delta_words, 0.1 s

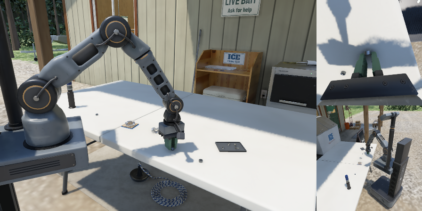R 55 452 810, -2 100 2, -89 -1 -46, 15. Base. Camera 475, 0 32 95, 100 0 0

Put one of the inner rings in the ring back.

R left 1 down 2 away 2 tipnear 8 tipright 4 close 2 B500500500
